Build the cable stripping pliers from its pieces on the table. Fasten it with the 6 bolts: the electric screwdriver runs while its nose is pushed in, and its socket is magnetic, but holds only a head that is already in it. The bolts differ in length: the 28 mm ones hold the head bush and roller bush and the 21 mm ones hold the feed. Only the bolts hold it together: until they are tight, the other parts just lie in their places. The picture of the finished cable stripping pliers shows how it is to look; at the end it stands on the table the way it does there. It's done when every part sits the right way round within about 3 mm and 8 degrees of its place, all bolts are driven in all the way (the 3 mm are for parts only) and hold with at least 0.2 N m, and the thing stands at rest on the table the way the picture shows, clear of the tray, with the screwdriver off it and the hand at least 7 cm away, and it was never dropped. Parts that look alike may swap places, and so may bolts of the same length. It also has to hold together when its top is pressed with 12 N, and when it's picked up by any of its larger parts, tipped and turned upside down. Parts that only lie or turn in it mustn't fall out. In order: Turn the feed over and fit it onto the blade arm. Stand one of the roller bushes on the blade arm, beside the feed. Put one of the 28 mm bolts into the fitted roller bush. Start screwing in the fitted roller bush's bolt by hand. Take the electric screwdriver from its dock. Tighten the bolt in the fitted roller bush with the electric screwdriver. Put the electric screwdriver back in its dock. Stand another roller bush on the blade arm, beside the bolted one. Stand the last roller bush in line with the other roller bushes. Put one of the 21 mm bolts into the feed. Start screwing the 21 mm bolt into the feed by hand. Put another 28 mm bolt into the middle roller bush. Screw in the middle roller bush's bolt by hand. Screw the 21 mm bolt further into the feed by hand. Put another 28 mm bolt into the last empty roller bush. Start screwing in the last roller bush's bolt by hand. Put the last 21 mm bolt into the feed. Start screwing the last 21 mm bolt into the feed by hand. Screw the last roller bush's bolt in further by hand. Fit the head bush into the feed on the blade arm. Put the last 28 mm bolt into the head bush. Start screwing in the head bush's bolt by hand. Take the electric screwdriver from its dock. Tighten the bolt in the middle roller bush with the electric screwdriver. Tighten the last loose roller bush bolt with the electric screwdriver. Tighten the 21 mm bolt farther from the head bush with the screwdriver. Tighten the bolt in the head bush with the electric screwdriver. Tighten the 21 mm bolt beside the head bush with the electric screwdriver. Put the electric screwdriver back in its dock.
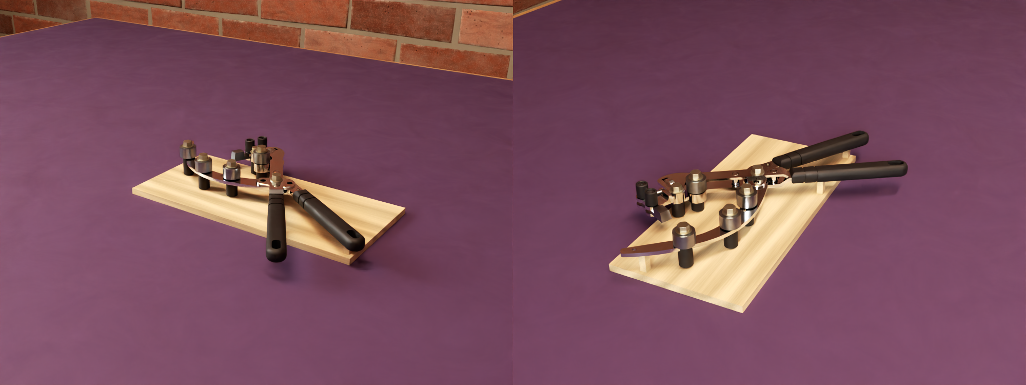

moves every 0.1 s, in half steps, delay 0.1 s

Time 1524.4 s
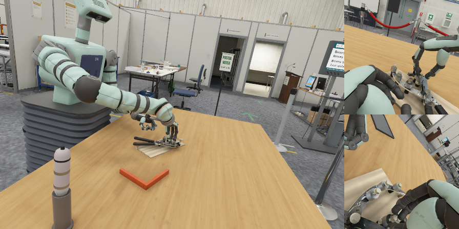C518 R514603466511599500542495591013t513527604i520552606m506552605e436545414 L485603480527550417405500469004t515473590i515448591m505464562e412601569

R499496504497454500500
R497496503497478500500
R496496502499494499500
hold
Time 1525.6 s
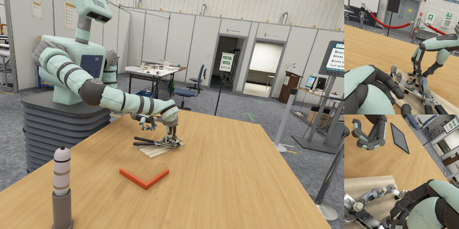C518 R514603466510599501541495591003t513532604i520546605m506548604e436545414 L485603480527550417405500469004t515473590i515448591m505464562e412601569

R499498501509586503500
R497498503510580501500t501503499
R496498504510576501500e486524492
R496498504510582501500
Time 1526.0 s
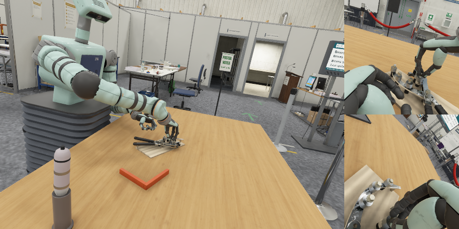C518 R513603466509600501586492550000t513534604i520545605m506548605e433542409 L485603480527550417405500469004t515473590i515448591m505464562e412601569

R500496500508590500500
R501496501508594500500
R500496503510596501500
R500498503510596501500
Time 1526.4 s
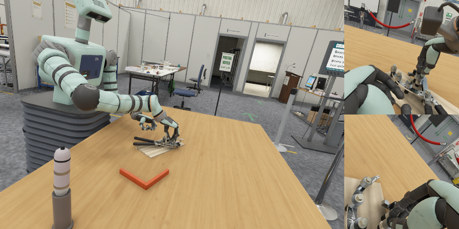C518 R513603466509600503599491491000t513534603i520544605m506548605e433550413 L485603480527550417405500469004t515473590i515448591m505464562e412601569

R499498501507594501500
R497498503504578501500
R497498503504558501500
R497498500501534501500
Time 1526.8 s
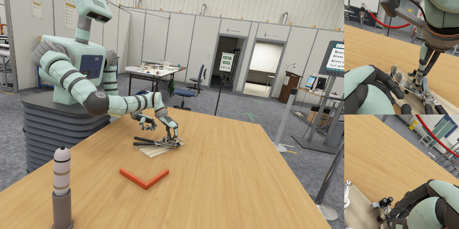C518 R513603466511599504571495430000t513534603i520544605m506548605e438559428 L485603480527550417405500469004t515473590i515448591m505464562e412601569

hold
R496498502499502501500
hold
hold
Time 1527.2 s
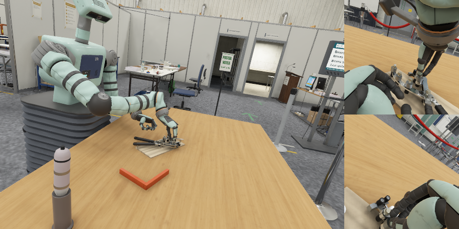C518 R512603466511599503567495426000t513535603i520544605m506548605e438560430 L485603480527550417405500469004t515473590i515448591m505464562e412601569

hold
Rt500498501i500503501m500501500
Rt500494501i500506501m500503500
Rt500492501i501507500m500504500
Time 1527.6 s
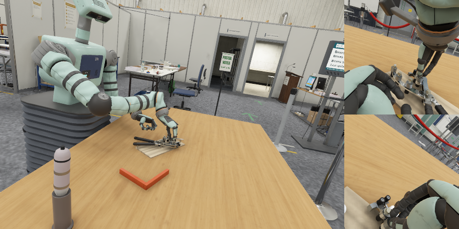C518 R512603466510599503568495426003t513533604i520547605m506549605e438560430 L485603480527550417405500469004t515473590i515448591m505464562e412601569

Ri500506500
hold
hold
hold
hold
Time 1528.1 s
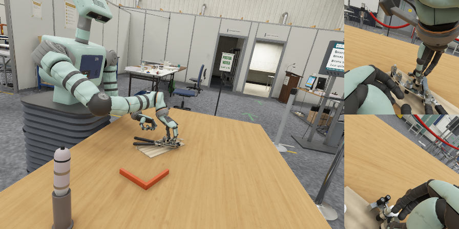C518 R512603466510599503568495426013t513527604i520553605m506552605e438560430 L485603480527550417405500469004t515473590i515448591m505464562e412601569

R499494501
R499488501
R497482500
R497478500
R497482500
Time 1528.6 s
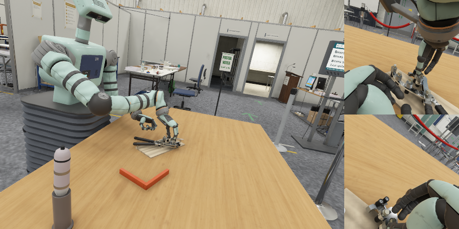C518 R512600466510599503568495426013t513527604i520553605m506552605e439559430 L485603480527550417405500469004t515473590i515448591m505464562e412601569

hold
R499494501
hold
hold
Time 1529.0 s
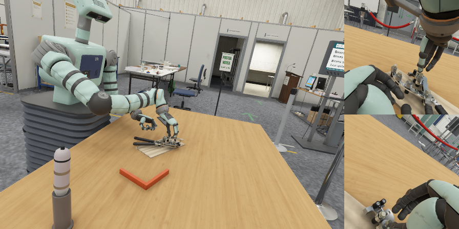C518 R512599466510599503568495426013t513527604i520553605m506552605e439559430 L485603480527550417405500469004t515473590i515448591m505464562e412601569

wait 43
R497496500
hold
R497496500497484500500
R497496500496464499500
R499498499494440497500e484476447
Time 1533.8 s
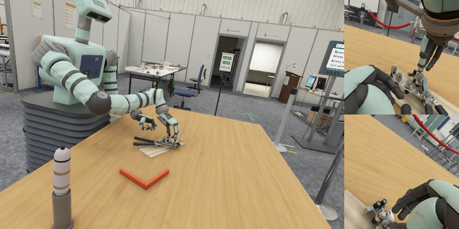C518 R512599466510599503574494433013t513527604i520553605m506552605e438559428 L485603480527550417405500469004t515473590i515448591m505464562e412601569

R499498499493418499500
R497496497490408499500
R499496499490406499500
R499496501490406499500
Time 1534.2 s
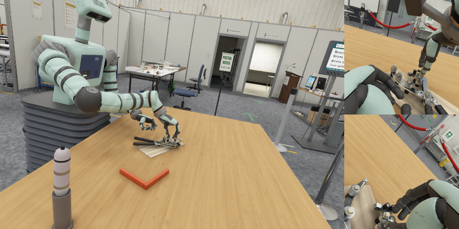C518 R513599466509600502600491498013t513527604i520553605m506552605e433551413 L485603480527550417405500469004t515473590i515448591m505464562e412601569

R497496500491406497500
R497496500493406499500
R501494499493408499500
R501492499491410497500
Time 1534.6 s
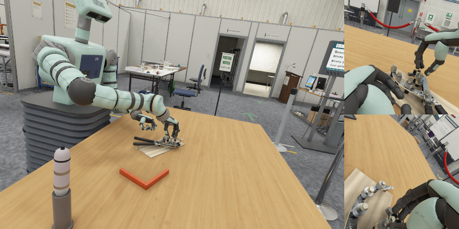C518 R513599466509600500576493564013t513527604i520553605m506552605e433543409 L485603480527550417405500469004t515473590i515448591m505464562e412601569

R500492500491410497500
R499494504493420499500
R497496506496438499500
R497498503497464500500
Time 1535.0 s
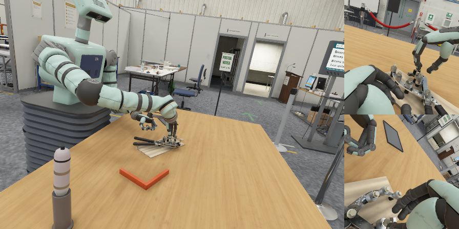C518 R514599466511599501532496595013t513527604i520553605m506552605e436545414 L485603480527550417405500469004t515473590i515448591m505464562e412601569

R499502501
R500508500500498500500
R500512500
R501512501
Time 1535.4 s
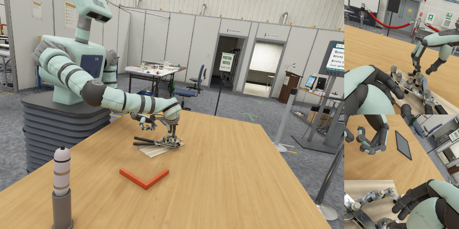C518 R514600466511599501522496598013t513527604i520553605m506552605e438547418 L485603480527550417405500469004t515473590i515448591m505464562e412601569

R500508503
hold
R497498500
hold
Rt500504500i500496500m500497500
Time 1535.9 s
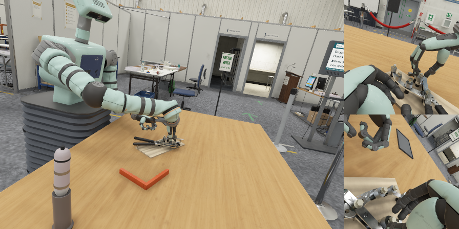C518 R514602466511599501522496598013t513527604i520553605m506552605e438548419 L485603480527550417405500469004t515473590i515448591m505464562e412601569

Rt500505500i500495500m500496500
Ri500495500m500496500
Ri500499500m500499500
Rt500503499i500499500m500499500
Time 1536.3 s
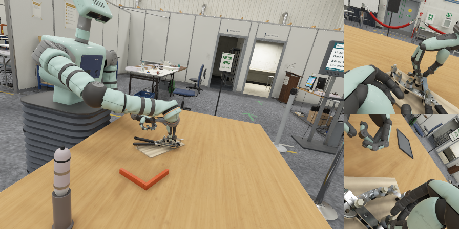C518 R514602466511599501522496598005t513531605i520548605m506548605e438548419 L485603480527550417405500469004t515473590i515448591m505464562e412601569

Rt500504499i500498500m500499500
R497496503500506500500
R497496503503524500500i500498499
R499498501504546501500t500503499m500498499
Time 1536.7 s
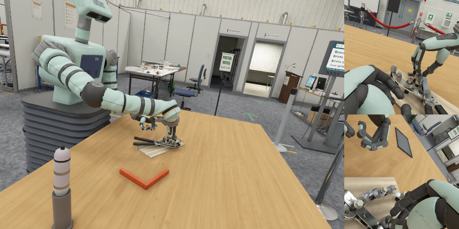C518 R514602466511599501530496595002t513532604i520547605m506548605e437548417 L485603480527550417405500469004t515473590i515448591m505464562e412601569

R497498500506570503500t500503499i499499499
R496498502509586503500
R496498504510586501500e488484475
R495498506510584501500i500498499e487518491
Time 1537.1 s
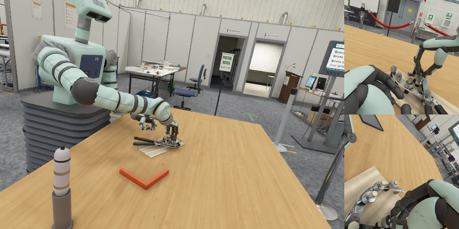C518 R514603466509600501578493562001t512533604i520547605m506547604e433544410 L485603480527550417405500469004t515473590i515448591m505464562e412601569

R496498504511590500500
R499496504511594500500i500499500
R499496501508596500500
R499496501507596501500
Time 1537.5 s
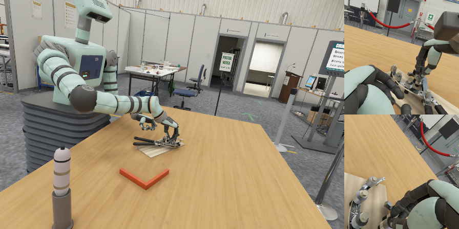C518 R513603466509600503600491496000t513534603i520546605m506547605e432553414 L485603480527550417405500469004t515473590i515448591m505464562e412601569

R500496503509594503500
R500496503507592501500
R497498503504576501500e522524567
R496498502504554501500
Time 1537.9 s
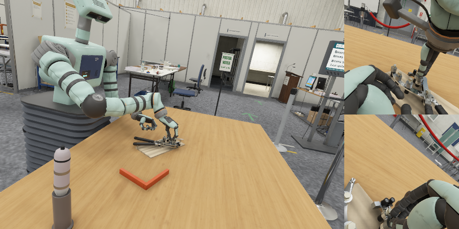C518 R513603466510599504580494440000t512534603i520546605m506548605e435560424 L485603480527550417405500469004t515473590i515448591m505464562e412601569

R496498502501528501500
hold
R497498500499502501500
hold
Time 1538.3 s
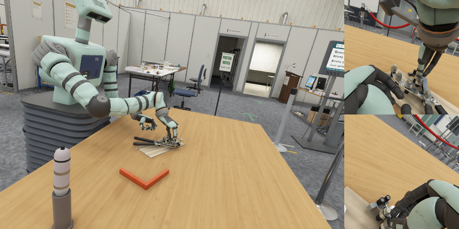C518 R512603466511599504567496426000t513535603i520546605m506547605e437562431 L485603480527550417405500469004t515473590i515448591m505464562e412601569

hold
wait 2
Rt500498500i500502500m500501500
Rt500494501i500505501m500504501
Rt500492501i500506501m500505501
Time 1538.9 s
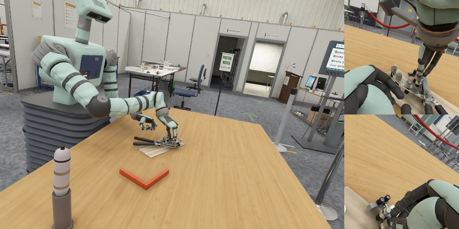C518 R512603466510599504567496426000t513535603i520546605m506547605e438562431 L485603480527550417405500469004t515473590i515448591m505464562e412601569

hold
hold
R497496500499494499500
R497496500496476499500
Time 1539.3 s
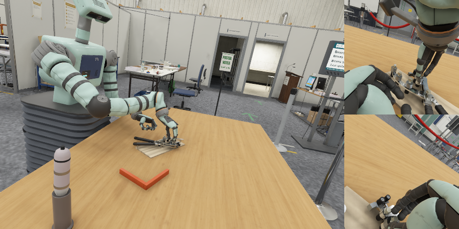C518 R512603466510599503568496427012t513527604i520552606m506552606e437562430 L485603480527550417405500469004t515473590i515448591m505464562e412601569

R500496500494454500500
R499496499493430499500
R497498500491414497500e479464431
R497498500490406499500
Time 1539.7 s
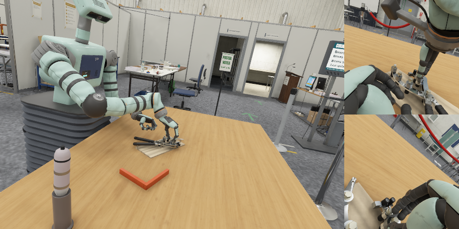C518 R513603466510599502588492453013t513527604i520552606m506552606e435559423 L485603480527550417405500469004t515473590i515448591m505464562e412601569

R499496499490406499500
R499496499493406499500
R499496499493406499500
R499494499493410499500
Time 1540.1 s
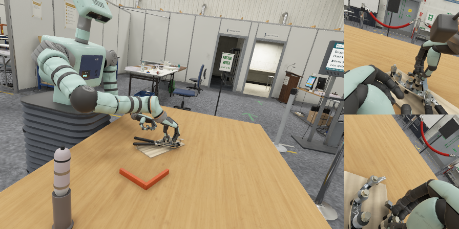C518 R513603466509600501594491532013t513527604i520552606m506552606e432547410 L485603480527550417405500469004t515473590i515448591m505464562e412601569

R500492497491414497500
R503492497491412497500
R501494501493410499500
R500494506496424499500
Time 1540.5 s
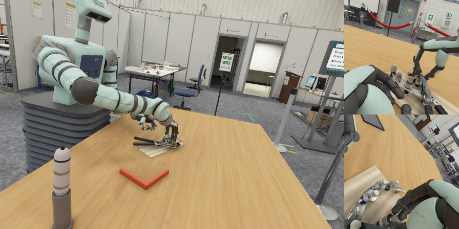C518 R514603465510599500560494579013t513527604i520552606m506552605e434544411 L485603480527550417405500469004t515473590i515448591m505464562e412601569

R499494504496446499500
R497496503497472500500
hold
hold
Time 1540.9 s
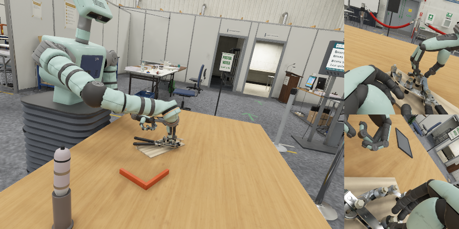C518 R514603466510599502522496597013t513527604i520552606m506552605e438548419 L485603480527550417405500469004t515473590i515448591m505464562e412601569

R499496501499500499500t500502500i500496500m500497500
R499496501t500504500i500495500m500495500
R499496501500500500500
Rt500501500i500498499m500499499
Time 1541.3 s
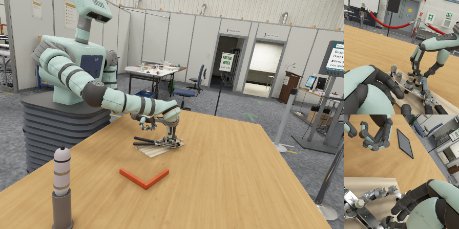C518 R514603466511599501522497598007t513529604i520549606m506549606e438548419 L485603480527550417405500469004t515473590i515448591m505464562e412601569

Rt500504499i500497499m500498499
Ri500497499
R496496502500504500500
R499496501501520501500
